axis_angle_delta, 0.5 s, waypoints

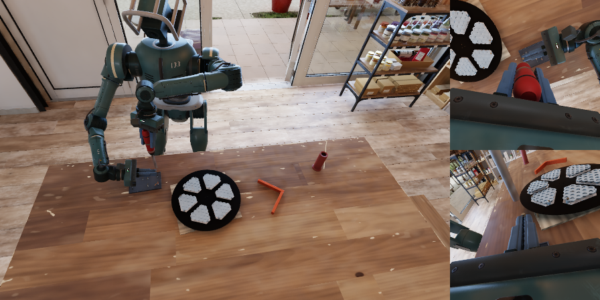R 476 -18 96, -22 95 -23, 97 20 -10, 2. L 476 -2 294, 24 -9 -97, -36 -93 0, 30. Base. Camera 1100 282 983, -66 1 -75, -2 100 4

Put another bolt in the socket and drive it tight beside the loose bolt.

right position: -0.2 0.5 0.4; rotation: 0.82 -0.53 0.19 7.9; gripper: 0.0
left position: 0.0 0.0 0.1; gripper: 0.0
base: 0.0 0.0 0.0
